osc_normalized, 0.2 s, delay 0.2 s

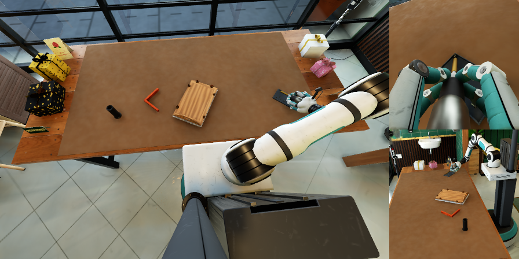R 474 -498 69, 86 15 -49, -40 -39 -83, 20, tips 0 -22 144, 17 -7 141, 10 12 140, -11 13 142, -19 -7 143. Base. Camera -2 177 837, 38 -4 -92, -10 -100 0

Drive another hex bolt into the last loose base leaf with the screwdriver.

[0.000, 0.000, 0.000, 0.000, 0.000, 0.000, 0.93, 0.000, -0.006, 0.000, 0.000, 0.000, 0.000, 0.000, 0.000, 0.000, 0.000, 0.000, 0.000, 0.000, 0.000, 0.000, 0.000, 0.000, 0.000]
